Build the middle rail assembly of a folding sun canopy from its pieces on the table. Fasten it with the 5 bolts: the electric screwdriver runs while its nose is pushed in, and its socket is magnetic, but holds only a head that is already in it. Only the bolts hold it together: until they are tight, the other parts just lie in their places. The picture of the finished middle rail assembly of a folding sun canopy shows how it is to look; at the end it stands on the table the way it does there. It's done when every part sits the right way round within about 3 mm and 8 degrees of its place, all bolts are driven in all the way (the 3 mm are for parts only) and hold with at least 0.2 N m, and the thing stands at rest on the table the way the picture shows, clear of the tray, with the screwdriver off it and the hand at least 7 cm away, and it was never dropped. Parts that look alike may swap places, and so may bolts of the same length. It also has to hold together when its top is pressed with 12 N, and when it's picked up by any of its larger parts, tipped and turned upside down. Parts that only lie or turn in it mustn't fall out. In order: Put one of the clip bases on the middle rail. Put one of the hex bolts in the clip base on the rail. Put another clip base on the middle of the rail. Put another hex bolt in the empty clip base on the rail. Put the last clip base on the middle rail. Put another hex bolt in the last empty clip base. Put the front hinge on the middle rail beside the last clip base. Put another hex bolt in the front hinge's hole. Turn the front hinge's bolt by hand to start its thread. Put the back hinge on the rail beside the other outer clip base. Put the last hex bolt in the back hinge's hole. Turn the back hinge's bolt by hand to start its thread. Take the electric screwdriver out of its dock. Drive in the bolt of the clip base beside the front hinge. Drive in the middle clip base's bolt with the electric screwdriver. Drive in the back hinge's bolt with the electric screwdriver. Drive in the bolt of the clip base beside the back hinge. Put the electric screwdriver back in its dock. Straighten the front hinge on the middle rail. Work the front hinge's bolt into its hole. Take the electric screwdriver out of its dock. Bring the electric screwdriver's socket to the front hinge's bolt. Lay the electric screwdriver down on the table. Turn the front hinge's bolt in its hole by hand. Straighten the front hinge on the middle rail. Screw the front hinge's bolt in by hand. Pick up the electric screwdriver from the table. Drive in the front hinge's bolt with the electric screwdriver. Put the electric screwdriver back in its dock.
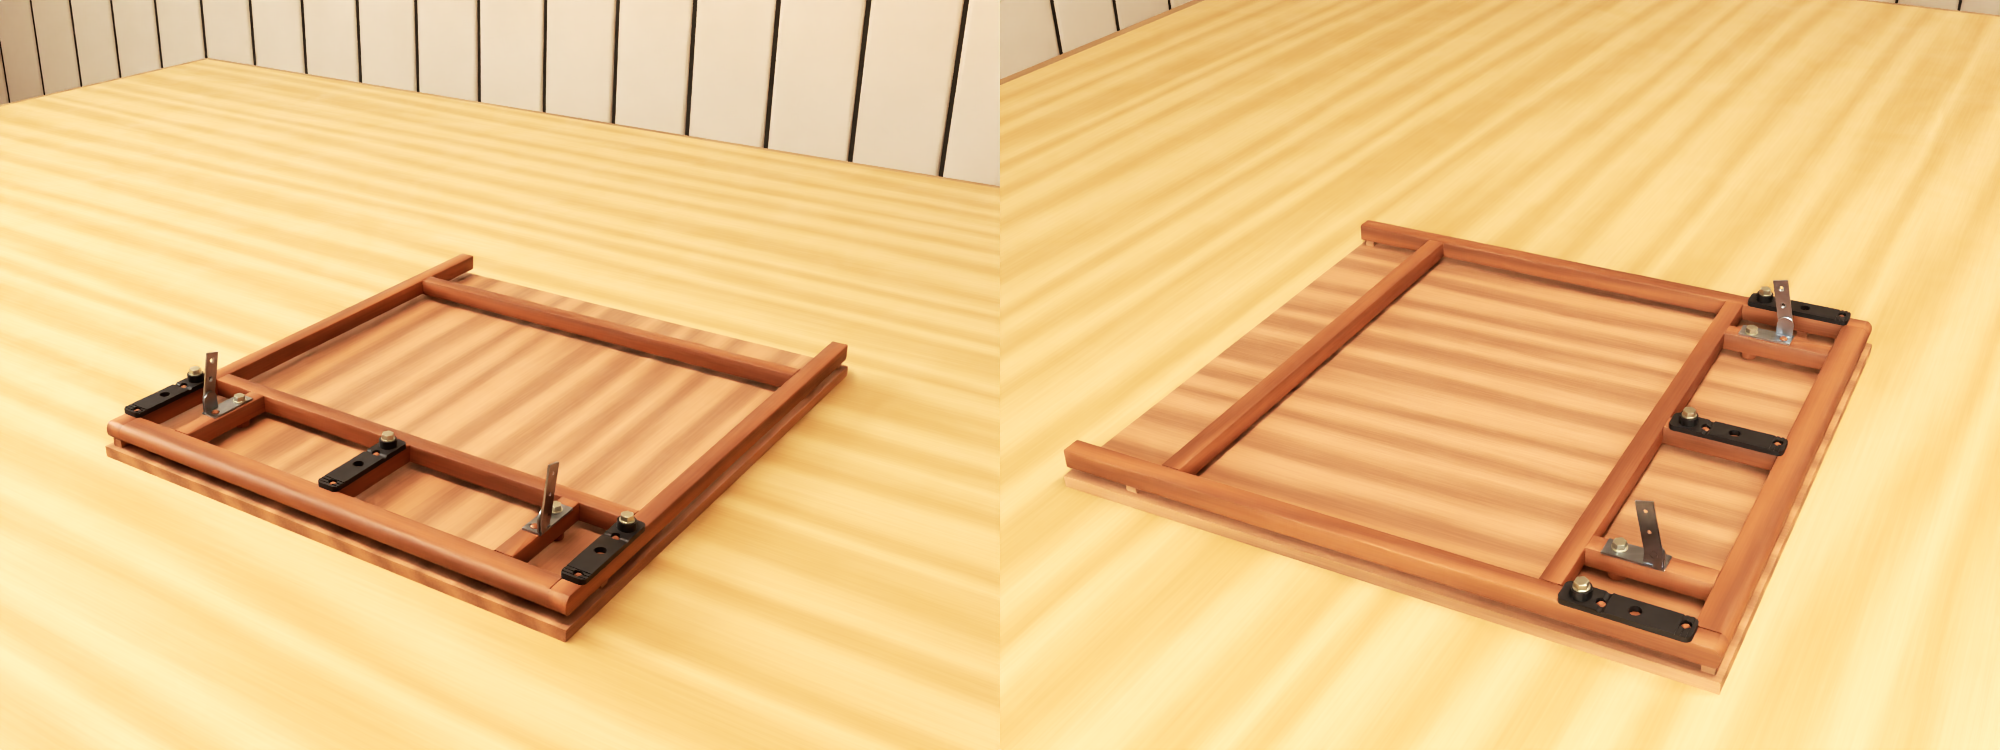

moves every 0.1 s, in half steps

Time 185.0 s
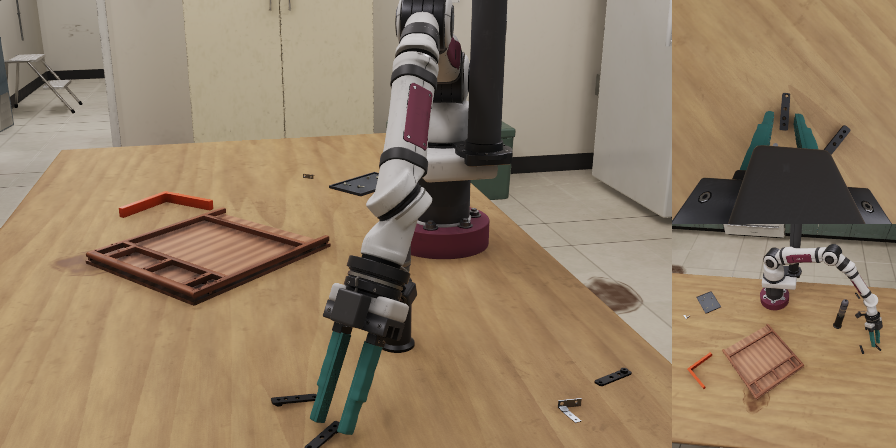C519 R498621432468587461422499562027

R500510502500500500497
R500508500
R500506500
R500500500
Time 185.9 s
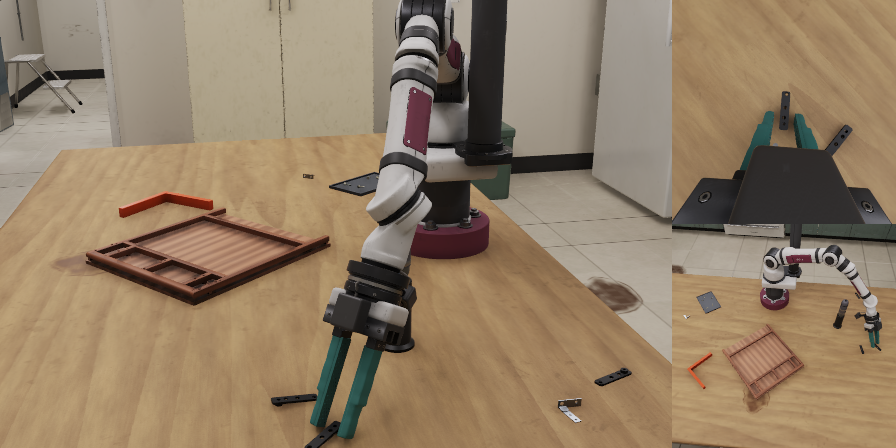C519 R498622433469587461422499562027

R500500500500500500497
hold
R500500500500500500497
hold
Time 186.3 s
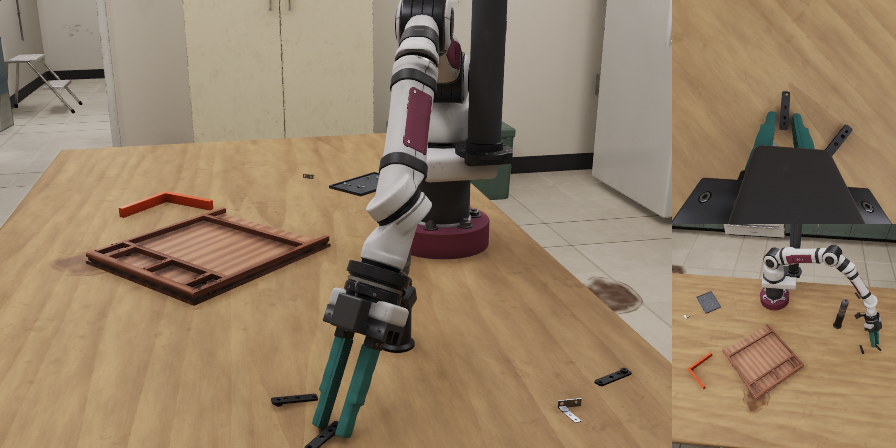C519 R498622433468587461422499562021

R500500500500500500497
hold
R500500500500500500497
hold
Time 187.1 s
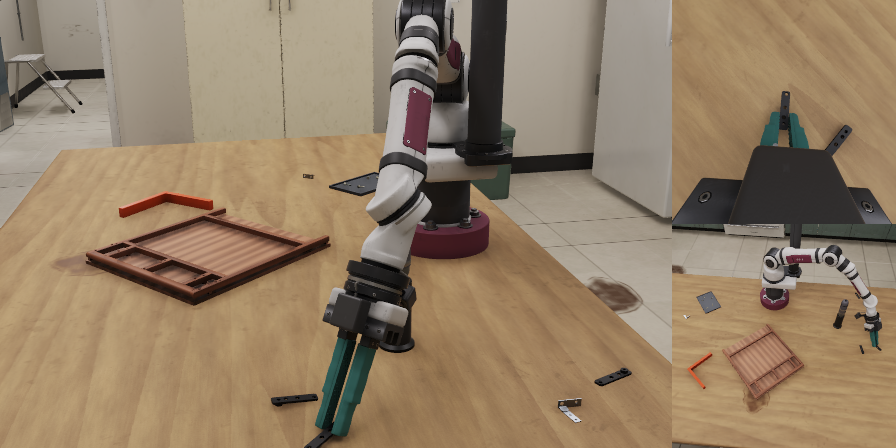C519 R498622432469587461422499562012

R500500500
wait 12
R500494500
R498486500
R495476503498502498500
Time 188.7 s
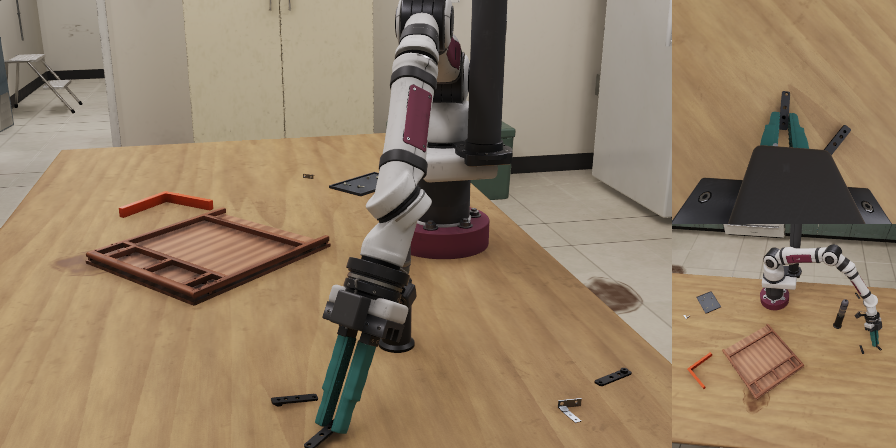C519 R498621432468587461422499562011

R494468507497504493500
R487464513495510485500
R479466520491516475500
R471474528487522466500
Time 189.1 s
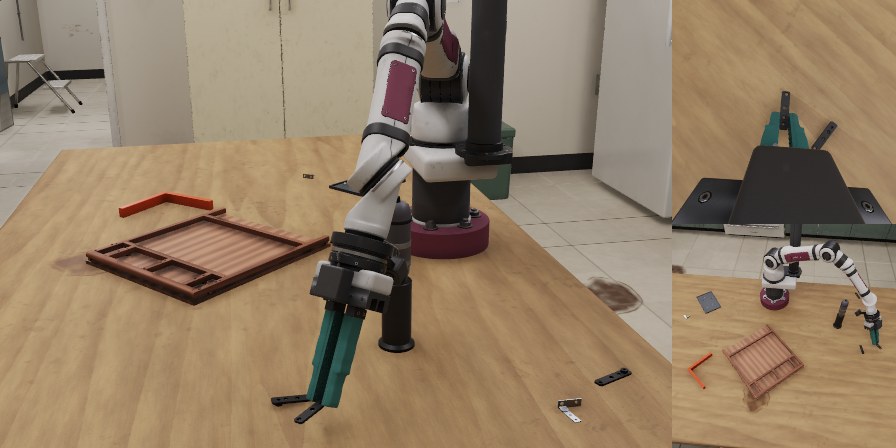C519 R495614435475588460427510567011

R466482533486526462500
R461490536485530456500
R458492540486534452500
R458492542486536445500
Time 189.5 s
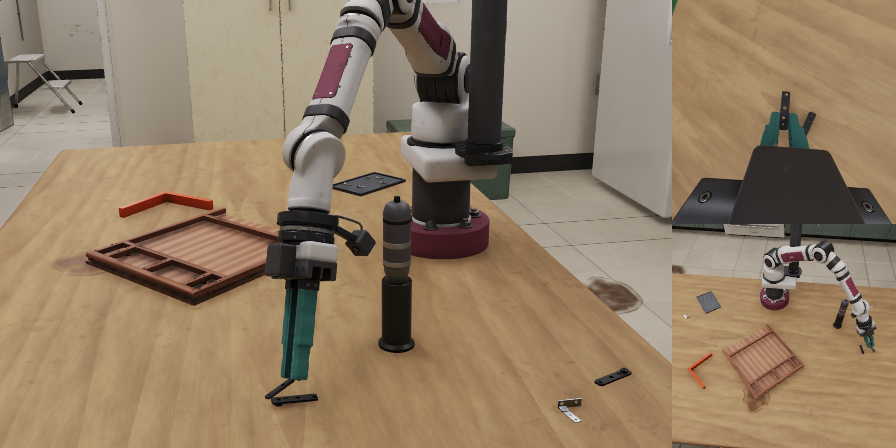C519 R487611443492588454450536579011

R459492546487538442500
R458490548487538440500
R457492552489538438500
R459494554492536435500
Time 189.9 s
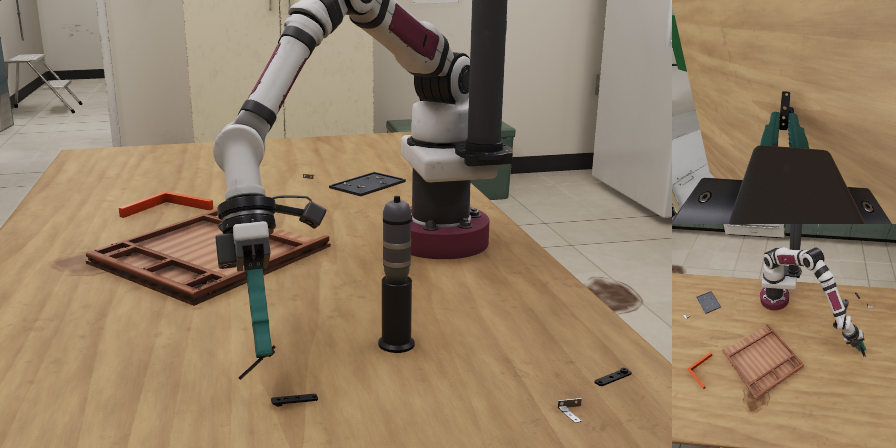C519 R478609453515582445493556582011

R461494555495536433500
R462496557497534434500
R464498559497532432500
R465500562499528432500
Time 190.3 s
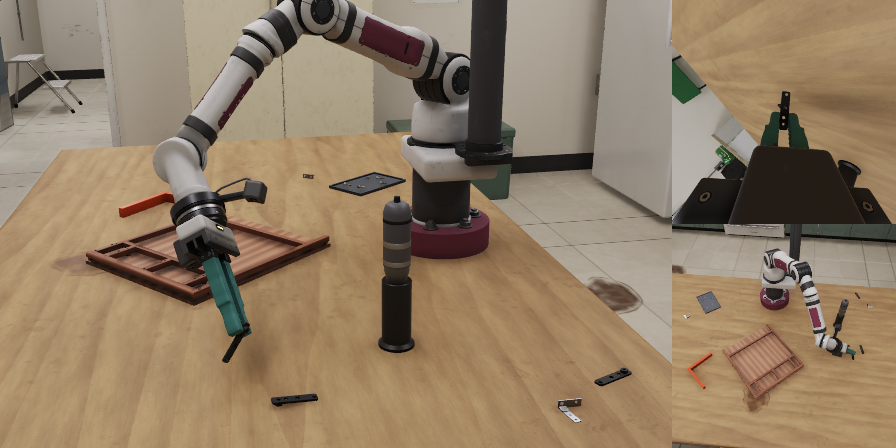C519 R470608465537567436540551576011

R467502562501526431500
R469504565501524431500
R471506563503522431500
R477510554503516441500
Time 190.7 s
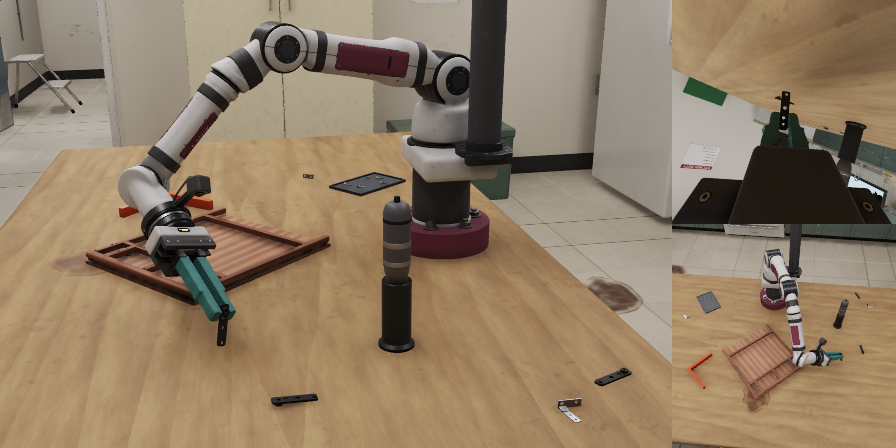C519 R463608478553545428572521566011

R484516544504512454500
R487522530508508473500
R487524522514504491500
R488524518524502510500
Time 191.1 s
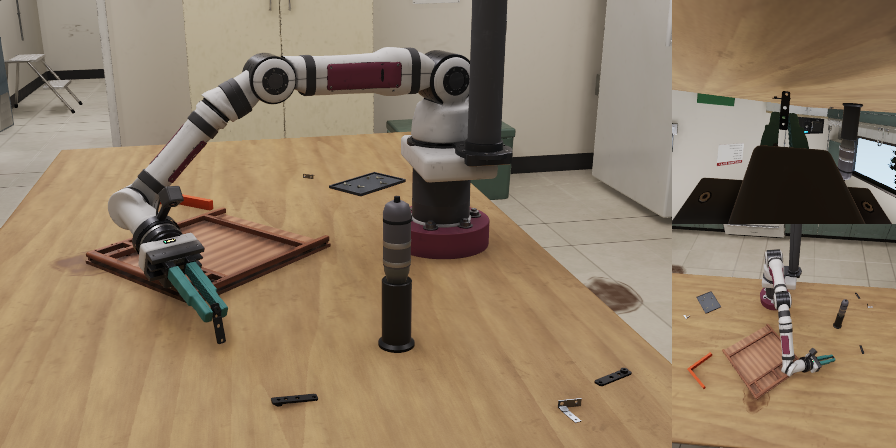C519 R460612486557538427578501562011

R488520516532500522500
R488518518540500532500
R485518519543500535500
R486518517545500537500
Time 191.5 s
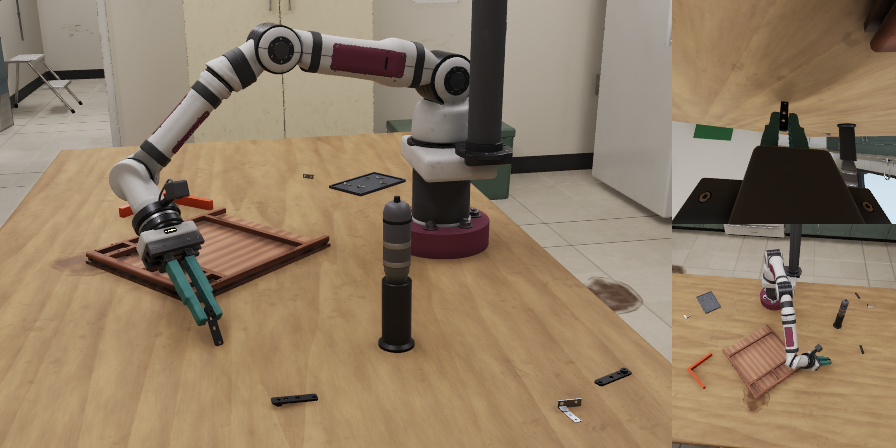C519 R457616489547565440579500561012

R486518517545498537500
R488518516547498537500
R491520514547500535500
R491520512547500535500
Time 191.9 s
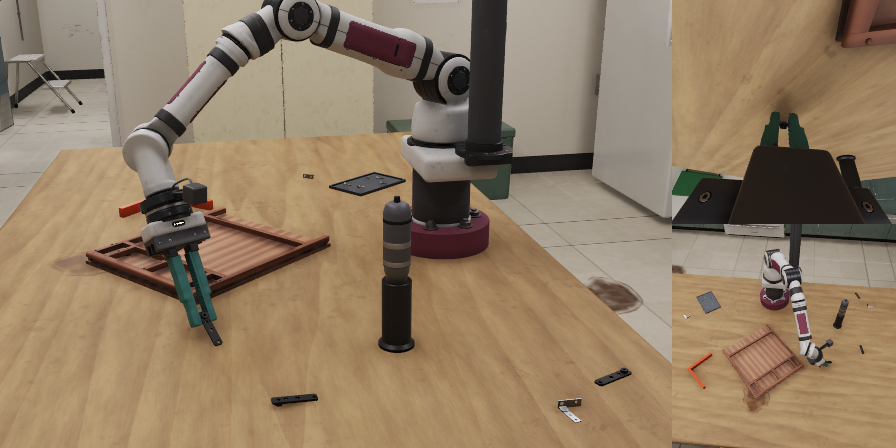C519 R455619493528590465579500562012

R492520508545500535500
R492516506540498534500
R495512505535498528500
R497506503526500520500
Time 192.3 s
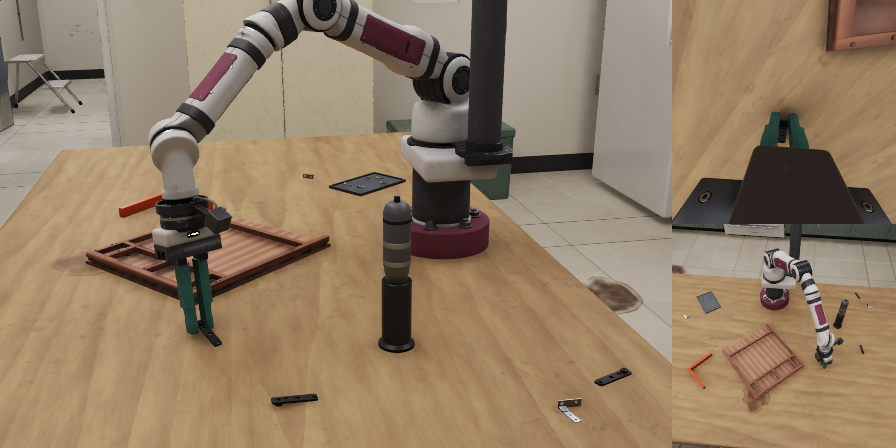C519 R453622494506599492578500562012

R498504502517500514514
hold
R500502500503500503500
hold
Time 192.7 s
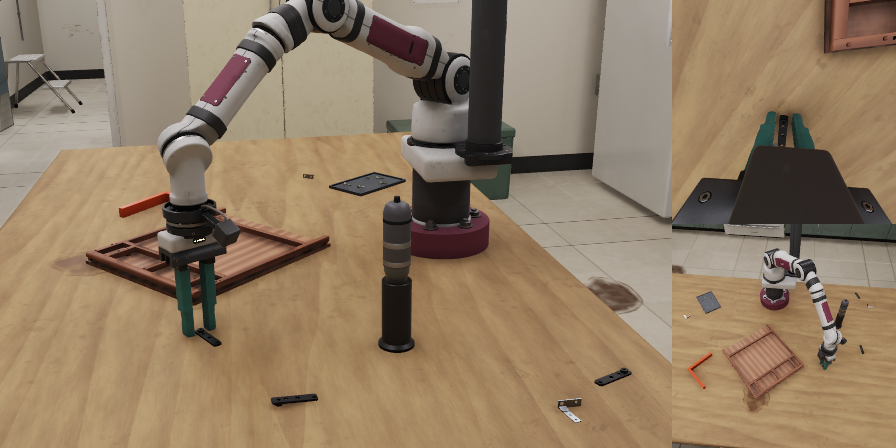C519 R453623495500600499578500562026

hold
R503498497
R508496494
R511494486
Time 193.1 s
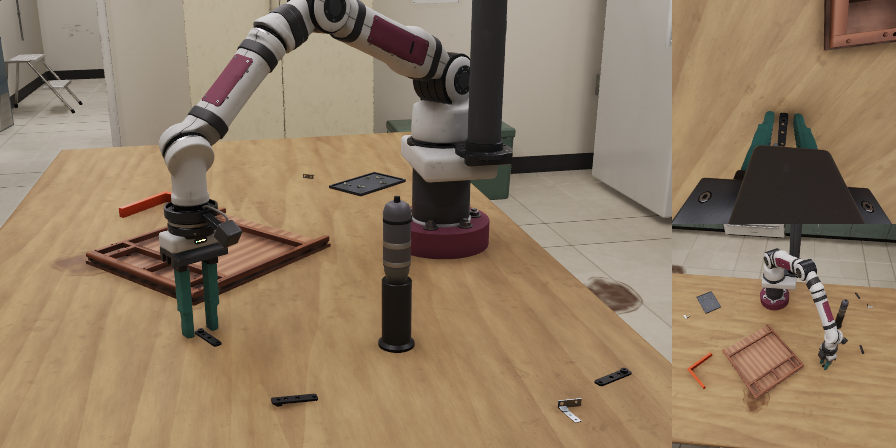C519 R453622494500600500579500562026

R514492483
R514492483
R511494488
R506496493
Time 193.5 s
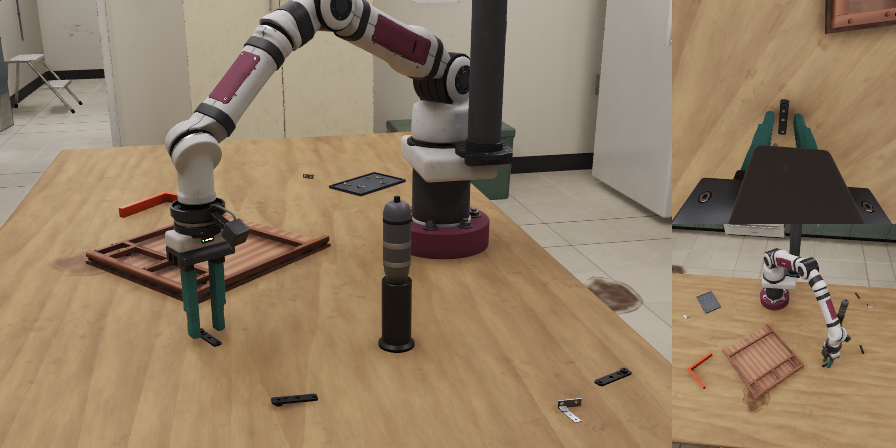C519 R456621491499600500578501562026

hold
hold
hold
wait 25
R500500500500500500496
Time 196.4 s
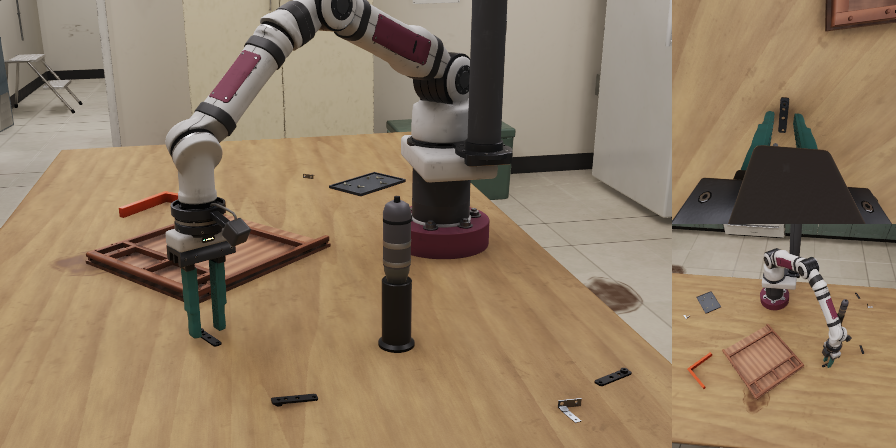C519 R456621490500600500578500562026

hold
R500502500500498500500
R498506498
R498510498500498500500
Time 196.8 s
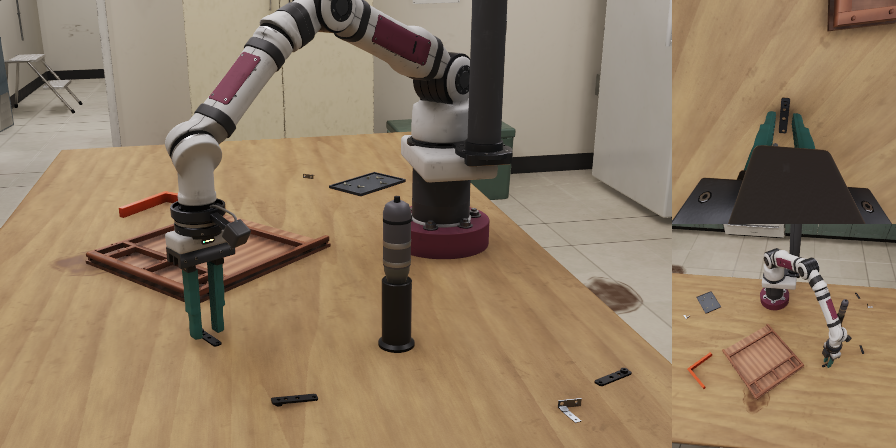C519 R456621490500600500578500563022

R500510500
R500508500
R500508500
R500506500
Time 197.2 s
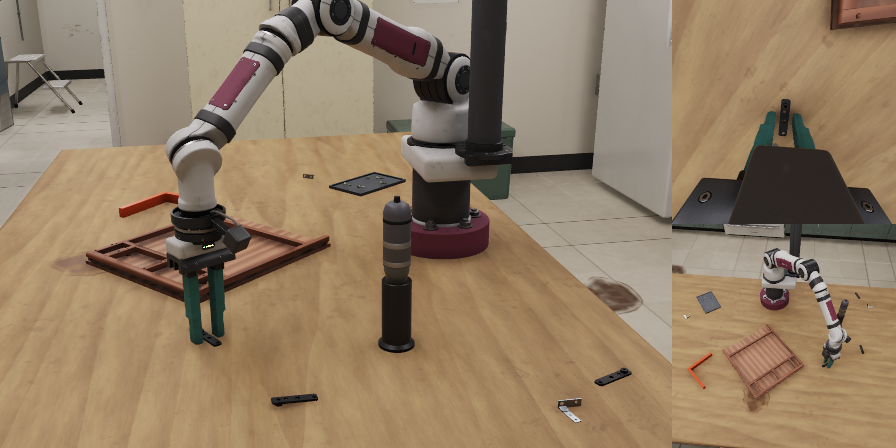C519 R456623490500600500578500563022

R500500500
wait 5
R500500500500500500496
hold
R502500500500500500496
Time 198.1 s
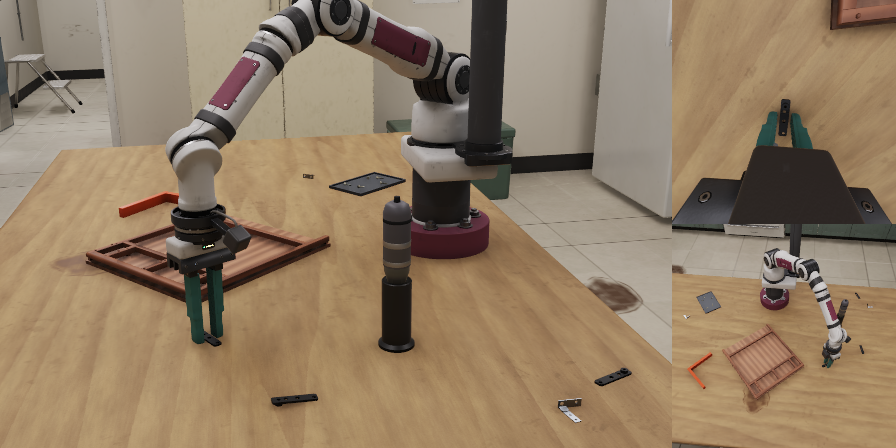C519 R456623490500600500578500563018

R502500500500500500496
R500500500
R500500500500500500496
R500500500
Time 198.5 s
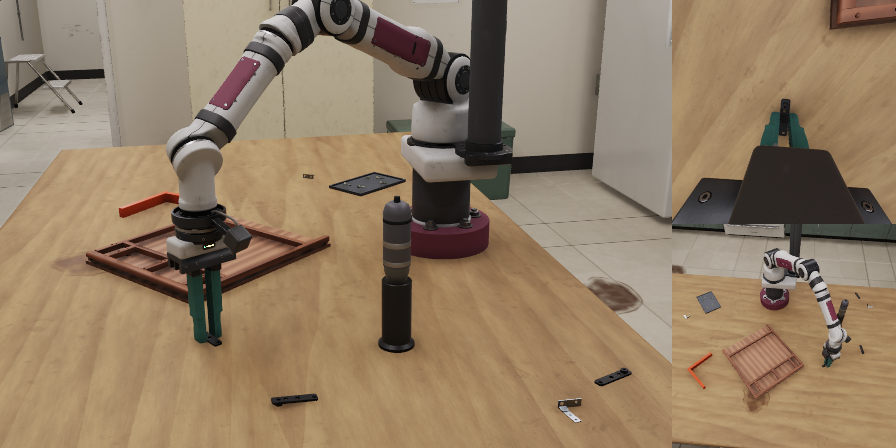C519 R456623490500600500578500563012

R500500500500500500497
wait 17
R500494500
R500488500
R499480504500504500500
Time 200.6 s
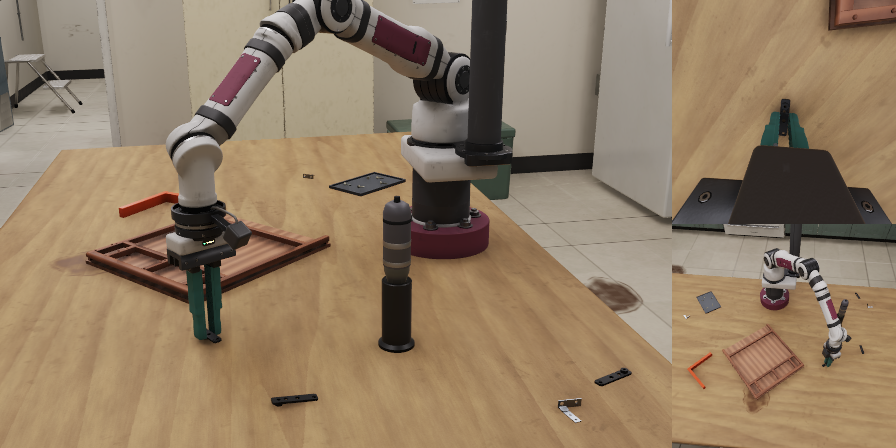C519 R456621490500600500578501563011

R498472510500510500500
R495466521502524500500
R492466533502540500500
R493470548500556498500
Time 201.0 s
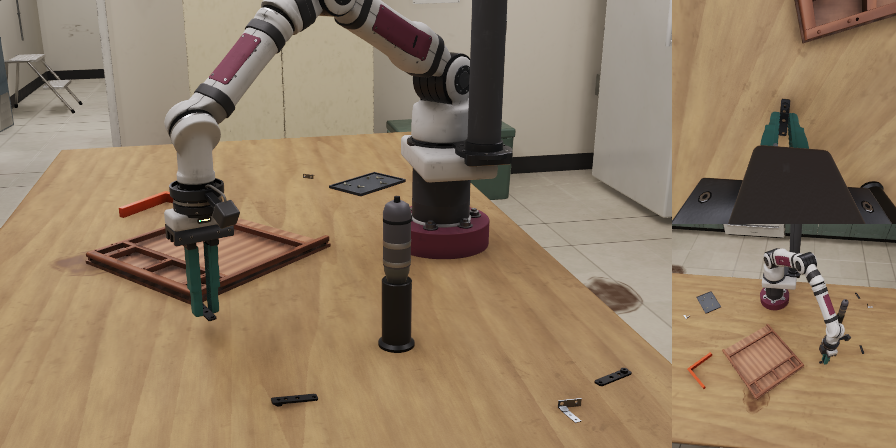C519 R455615495499600500589501545011

R493476558500570498500
R491482566502578500500
R488484571502582500500
R489486573502584500500
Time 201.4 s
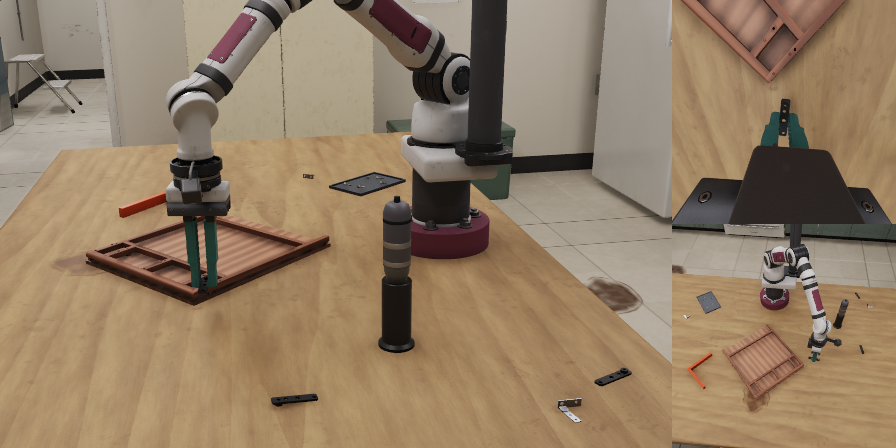C519 R453610509499600500600501490011

R491490574502584500500
R493500566502574500500
R493510556502564498500
R495516542504546499500
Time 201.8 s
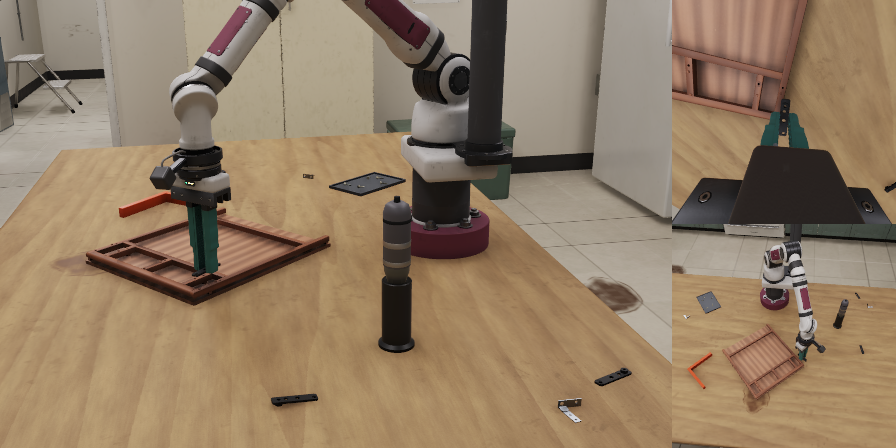C519 R451611522500600500582500443011

R498520528504530501500
R499518514502516500500
R499516504
hold
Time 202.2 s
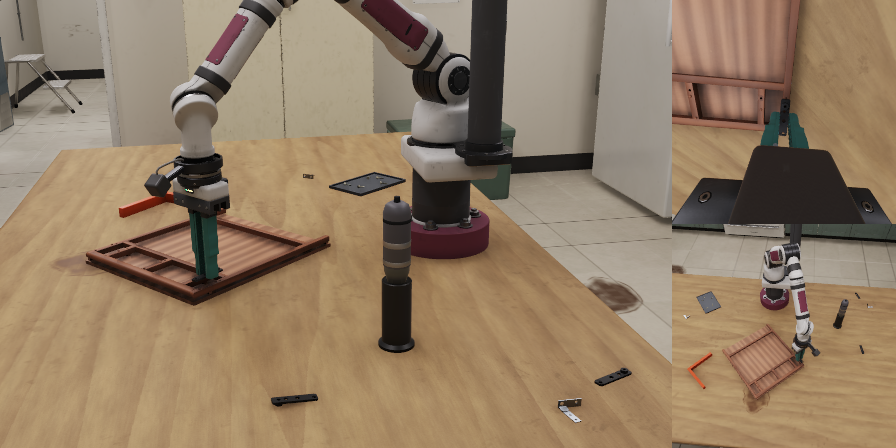C519 R451615525500600501576501435011

hold
hold
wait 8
R502502500
R503506503
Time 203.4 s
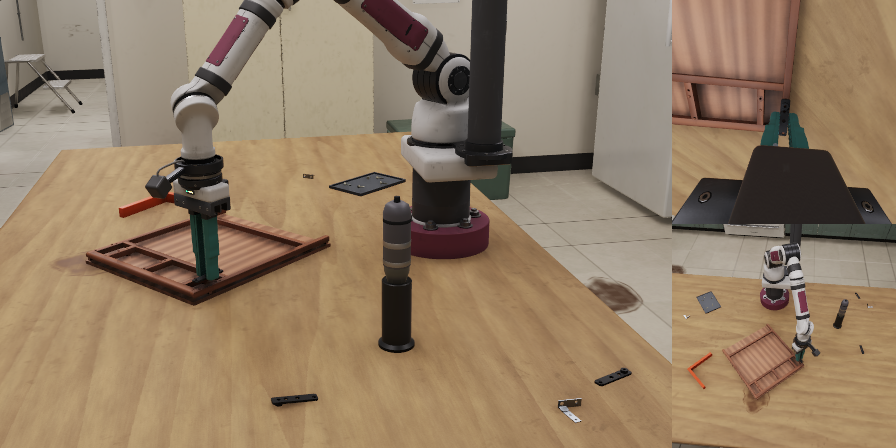C519 R451615525500600501576501435011

R503510503
R503512503
R503510503500500502500
R502508500
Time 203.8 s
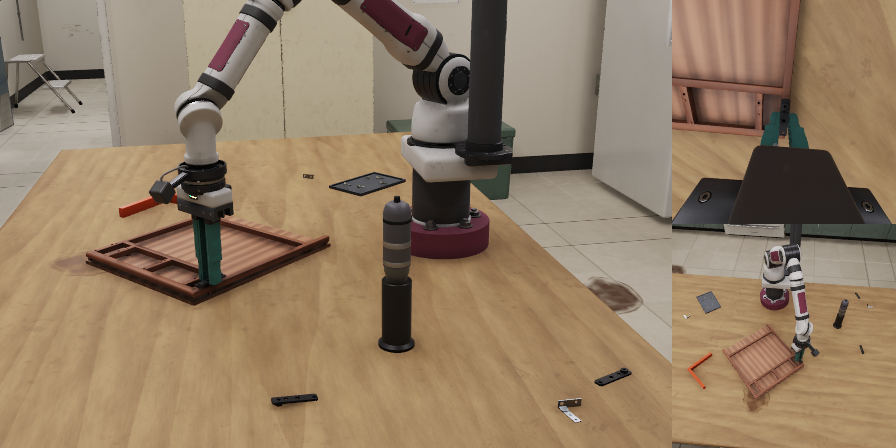C519 R452617525499600501576502435011

R500506498
R498504500
R498502500
R500502498
hold
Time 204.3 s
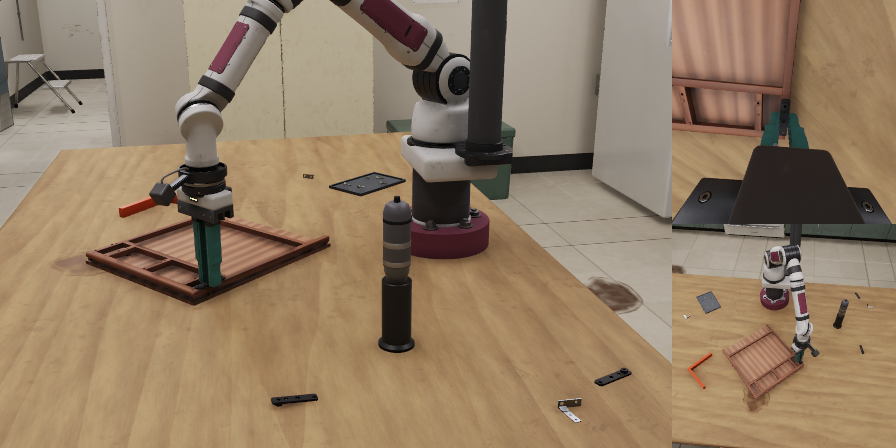C519 R452618525499600501576502435011

R500502500
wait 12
R500502498500500500509
hold
hold
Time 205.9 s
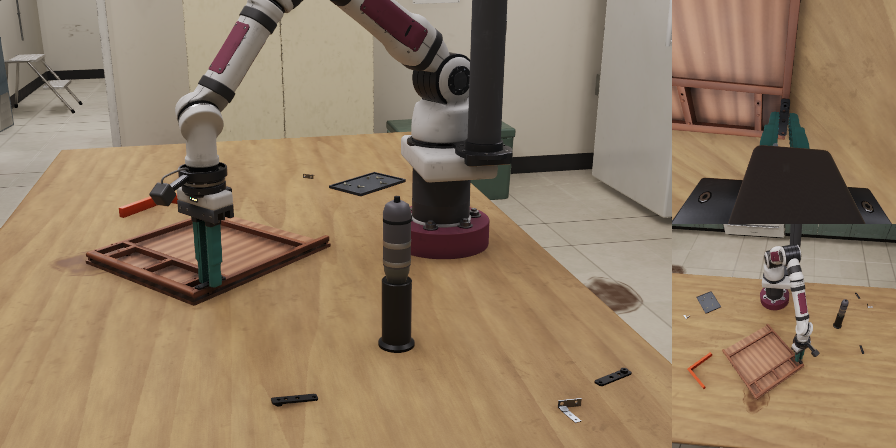C519 R452618525499600501576502435020

hold
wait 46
R500498500
R500494500
R501488504500498498500
